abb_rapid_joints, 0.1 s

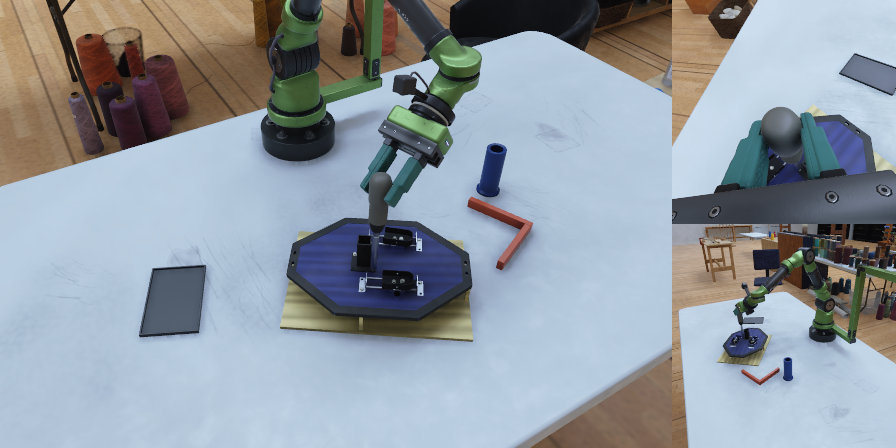R joints -5 23 8 98 -88 81 -91, 476 -92 226, 26 -78 -57, -94 -33 2, 34. Camera 1015 -469 768, -64 36 -68, 49 87 -1
MoveAbsJ [-4.6,23.5,7.6,98.4,-87.9,81.0,-90.8], vmax, fine, tool0;
g_MoveTo 34.0;

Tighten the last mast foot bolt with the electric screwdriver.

MoveAbsJ [-4.4,23.0,7.8,99.1,-87.5,80.6,-90.5], vmax, fine, tool0;
g_MoveTo 0.0;
